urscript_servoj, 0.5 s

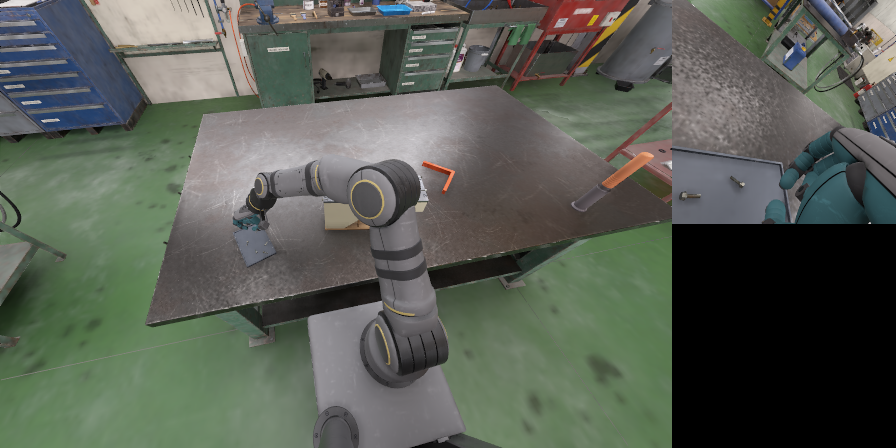R joints -2 35 36 95 10 27 -50, 456 325 818, -1 0 -100, 34 94 0, 5, tips 14 27 91, 15 52 92, 6 36 62. Torso joints 428. Base. Camera 12 145 1391, 58 -12 -81, -20 -98 0
servoj([-0.0403, 0.6141, 0.6289, 1.6606, 0.1707, 0.4676, -0.8642])
rq_move(239)
set_thumb([0.014, 0.027, 0.091])
set_index([0.015, 0.052, 0.092])
set_middle([0.006, 0.036, 0.062])
set_torso([0.428])
set_base([0.000, 0.000, 0.0000])

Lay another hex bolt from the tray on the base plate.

servoj([-0.1160, 0.7493, 0.6063, 1.5931, 0.1201, 0.4184, -0.8989])
rq_move(238)
set_thumb([0.014, 0.026, 0.091])
set_index([0.015, 0.052, 0.091])
